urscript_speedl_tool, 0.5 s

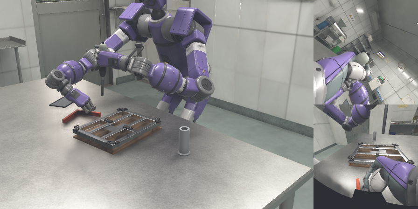R -310 595 1503, 39 83 39, 70 2 -72, 0, tips 18 39 106, 19 52 108, 7 44 70, -10 41 63. L -247 293 1427, -51 -13 85, 85 9 52, 0, tips 35 -65 102, 20 -39 66, 5 -38 66, -10 -36 60. Base. Camera 636, 0 35 94, 100 1 0

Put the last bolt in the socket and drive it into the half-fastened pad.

speedl(in_tool([0.015, -0.010, -0.052, -0.59, 0.71, 0.68]), a=5) # right
rq_move(255) # right
set_thumb([0.000, 0.000, 0.000]) # right
set_index([0.000, 0.000, 0.000]) # right
set_middle([0.000, 0.000, 0.000]) # right
set_ring([0.000, 0.000, 0.000]) # right
speedl(in_tool([0.023, -0.004, 0.074, -0.26, 0.21, 0.06]), a=5) # left
rq_move(255) # left
set_thumb([0.000, 0.000, 0.000]) # left
set_index([0.000, 0.000, 0.000]) # left
set_middle([0.000, 0.000, 0.000]) # left
set_ring([0.000, 0.000, 0.000]) # left
set_base([0.000, 0.000, 0.000])
